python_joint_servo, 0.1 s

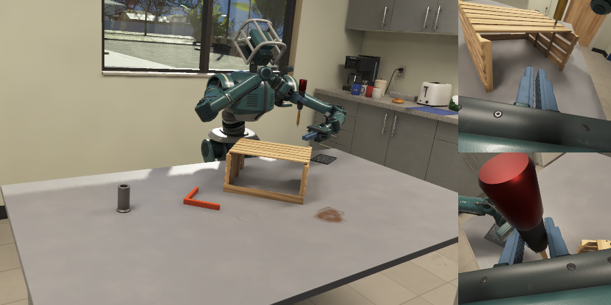R joints 76 42 -47 118 -98 66 14, 468 -39 333, 46 74 -49, 85 -52 0, 29. L joints 63 47 -75 103 -38 30 -74, 471 10 158, 13 -98 -18, -99 -13 0, 6. Torso joints 293. Base. Camera 1801 -1319 589, -79 54 -28, 54 84 8
right.servo_j([1.331, 0.724, -0.818, 2.056, -1.715, 1.155, 0.249])
right.gripper.move(0.029)
left.servo_j([1.096, 0.825, -1.311, 1.800, -0.660, 0.524, -1.291])
left.gripper.move(0.006)
torso.move(0.293)
base.move(0.000, 0.000, 0.000)

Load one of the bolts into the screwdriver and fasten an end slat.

right.servo_j([1.303, 0.817, -0.729, 2.025, -1.523, 1.170, 0.070])
right.gripper.move(0.000)
left.gripper.move(0.008)
